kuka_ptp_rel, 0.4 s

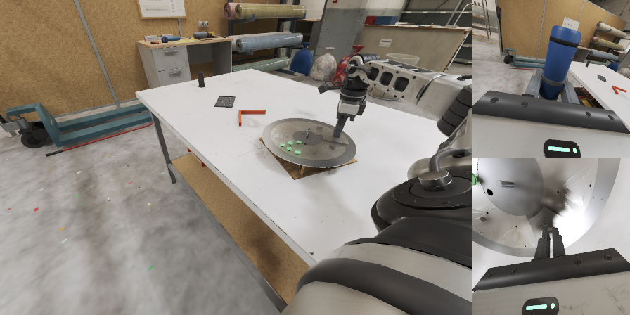R joints 47 92 -46 63 -89 91 -53, 308 -674 73, 0 -1 -100, 42 -91 1, 7. L joints 116 77 -118 133 -6 -36 -80, 507 214 266, 94 -34 -1, -34 -94 1, 34. Torso joints 274. Base. Head -40 38. Camera 106 -55 399, 60 -51 -62, -64 -77 0

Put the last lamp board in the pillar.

R: PTP_REL {A1 -0.51, A2 -0.04, A3 -0.59, A4 -0.08, A5 0.48, A6 -0.98, A7 -0.05}
R: GRIP(0.0)
L: GRIP(0.0)
